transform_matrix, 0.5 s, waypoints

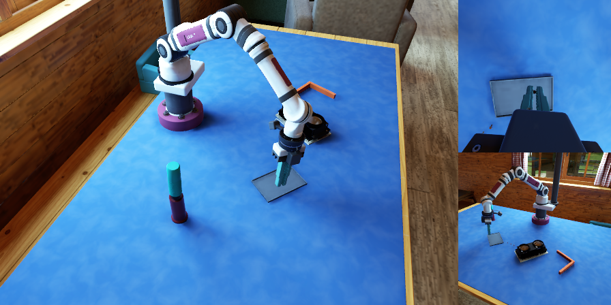R 433 -242 52, -4 -13 -99, -76 -64 11, 6. Camera 486 -901 814, -22 67 -71, 95 31 0
matrix: 0.644 -0.764 -0.037 0.433 -0.761 -0.635 -0.129 -0.242 0.075 0.111 -0.991 0.052; gripper: 0.006

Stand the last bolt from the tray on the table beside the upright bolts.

matrix: 0.194 -0.962 -0.192 0.425 -0.945 -0.131 -0.299 -0.204 0.262 0.239 -0.935 0.063; gripper: 0.000
